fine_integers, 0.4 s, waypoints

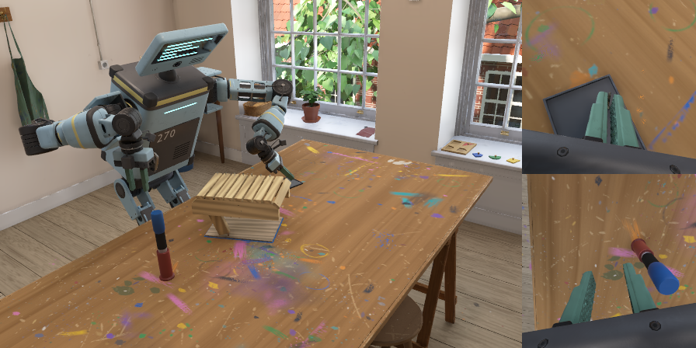R 424 -428 280, 0 0 -100, 91 41 0, 35. L 465 307 40, 52 42 -74, 64 -77 1, 6. Base. Camera 1550 -1178 868, -59 70 -40, 78 63 -6
42390,-42797,27986,-17039,-26373,-17,3503,46487,30700,3989,-25641,-9376,-9892,602,0,0,0

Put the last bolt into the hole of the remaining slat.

42428,-42807,27962,-17039,-26371,-7,3503,50204,24117,13972,-27976,-12056,-4686,8,15,15,1
